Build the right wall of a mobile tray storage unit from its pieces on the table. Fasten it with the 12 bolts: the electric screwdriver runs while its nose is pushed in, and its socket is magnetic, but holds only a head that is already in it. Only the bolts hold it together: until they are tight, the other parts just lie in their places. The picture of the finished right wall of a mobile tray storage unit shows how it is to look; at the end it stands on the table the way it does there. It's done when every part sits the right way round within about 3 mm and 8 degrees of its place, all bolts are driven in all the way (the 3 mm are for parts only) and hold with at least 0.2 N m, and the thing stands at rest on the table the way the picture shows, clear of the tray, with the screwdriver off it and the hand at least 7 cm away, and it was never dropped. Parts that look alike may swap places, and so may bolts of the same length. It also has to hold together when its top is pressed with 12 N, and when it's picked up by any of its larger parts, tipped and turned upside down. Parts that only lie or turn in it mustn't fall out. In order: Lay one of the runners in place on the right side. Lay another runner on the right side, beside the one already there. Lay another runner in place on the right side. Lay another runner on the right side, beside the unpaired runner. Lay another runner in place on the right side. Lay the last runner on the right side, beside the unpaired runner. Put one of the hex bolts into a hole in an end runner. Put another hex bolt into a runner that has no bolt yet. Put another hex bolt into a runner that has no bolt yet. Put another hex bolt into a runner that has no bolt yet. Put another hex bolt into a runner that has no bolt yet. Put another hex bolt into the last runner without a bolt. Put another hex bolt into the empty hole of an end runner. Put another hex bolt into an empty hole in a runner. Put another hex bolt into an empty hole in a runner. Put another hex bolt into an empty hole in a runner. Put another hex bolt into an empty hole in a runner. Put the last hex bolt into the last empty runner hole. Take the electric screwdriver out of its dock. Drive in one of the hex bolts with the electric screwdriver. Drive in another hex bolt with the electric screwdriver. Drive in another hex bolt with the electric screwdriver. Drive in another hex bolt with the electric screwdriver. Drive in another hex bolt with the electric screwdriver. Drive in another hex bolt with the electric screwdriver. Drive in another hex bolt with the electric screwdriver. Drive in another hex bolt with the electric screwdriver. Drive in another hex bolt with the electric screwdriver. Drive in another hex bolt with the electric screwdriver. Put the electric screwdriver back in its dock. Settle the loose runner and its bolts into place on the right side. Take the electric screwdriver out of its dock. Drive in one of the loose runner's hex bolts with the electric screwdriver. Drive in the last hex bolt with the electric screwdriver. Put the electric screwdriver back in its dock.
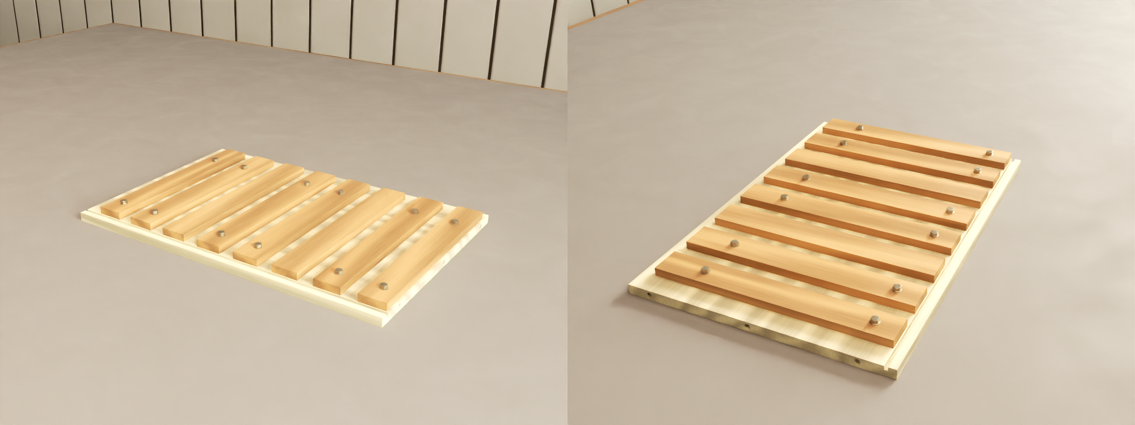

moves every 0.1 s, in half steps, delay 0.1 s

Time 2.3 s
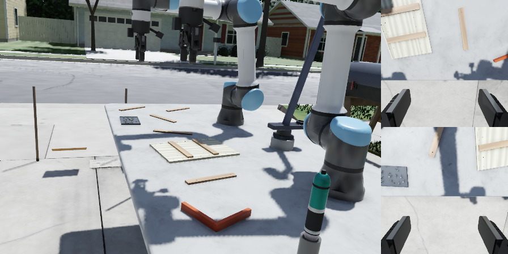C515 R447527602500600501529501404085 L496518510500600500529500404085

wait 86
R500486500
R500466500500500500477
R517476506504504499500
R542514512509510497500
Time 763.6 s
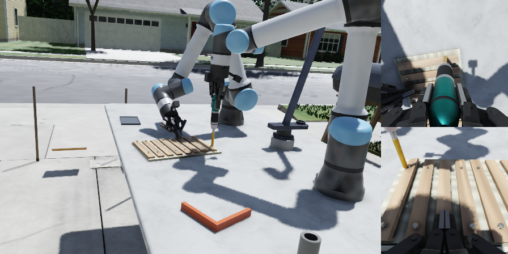C515 R494602587538552424411500455000 L528563567499600501529501404030

L496498499
L497498497
L497498497
L497498497
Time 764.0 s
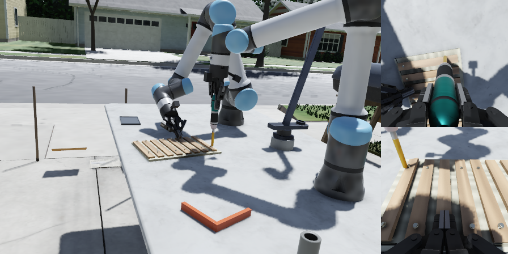C515 R494602587538552424411500455000 L528563567500600501529501404030

hold
hold
hold
L498498499497500501500
hold
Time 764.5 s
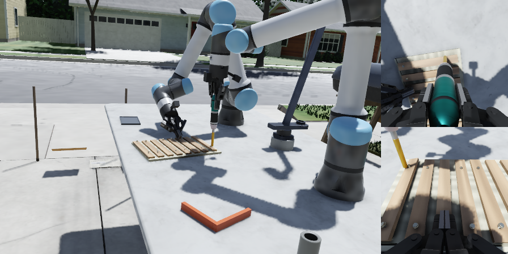C515 R494602587538552424411500455000 L528563567500600501529501404030

hold
hold
hold
hold
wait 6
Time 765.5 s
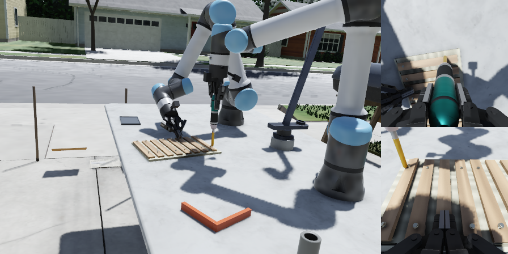C515 R494602587538552424411500455000 L527563567501600501529501404030

hold
hold
hold
hold
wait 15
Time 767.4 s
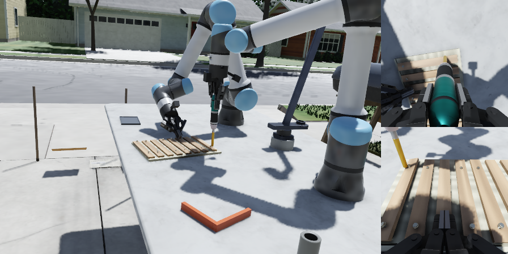C515 R494602587538552424411500455000 L527563567501600501529501404030

hold
hold
hold
hold
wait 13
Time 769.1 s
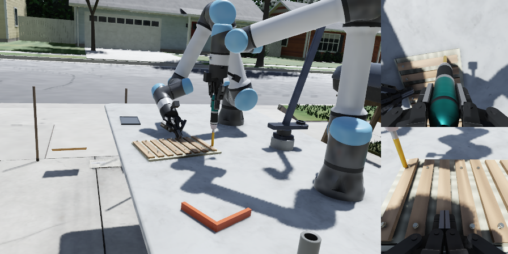C515 R494602587538552424411500455000 L527563567501600501529501404030

hold
hold
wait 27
L504488501
L506476506
